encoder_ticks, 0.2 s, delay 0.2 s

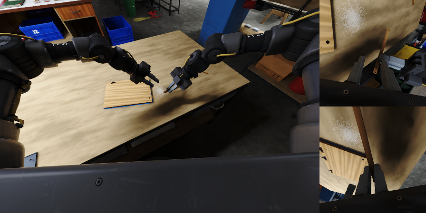R joints 103 30 -117 104 -35 14 41, 530 -81 115, 1 54 -84, -79 -51 -34, 9. L joints 94 27 -102 96 -36 16 -13, 552 6 150, 0 -71 -71, 0 -71 71, 33. Torso joints 651. Base. Camera 120 -4 573, 54 -3 -84, -5 -100 0
3222,2386,718,3233,1646,2204,2514,9,3116,2354,893,3145,1635,2233,1899,33,651,0,0,2048

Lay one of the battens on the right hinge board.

3211,2401,706,3327,1766,2139,2137,1,3115,2355,893,3147,1635,2230,1901,34,650,0,0,2048
